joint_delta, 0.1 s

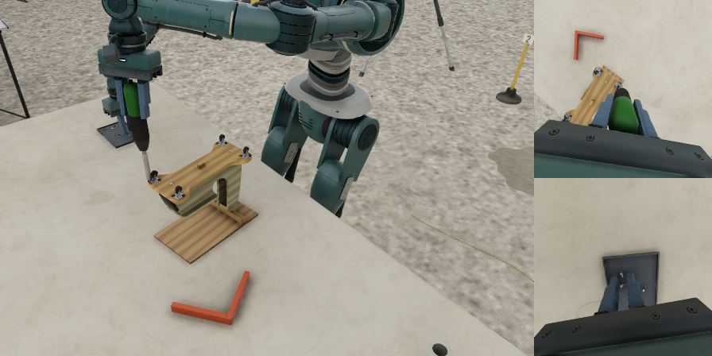R joints 59 57 -86 79 -103 64 -76, 465 -386 30, 0 0 -100, 99 17 1, 15. L joints 100 13 -88 55 -93 97 -105, 607 114 359, 11 8 -99, 56 -83 -1, 34. Torso joints 449. Base. Camera 899 927 800, -49 -64 -60, -79 61 0

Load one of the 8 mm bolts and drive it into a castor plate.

R499502500503498497502500 L500500500500500500500466 B500500500
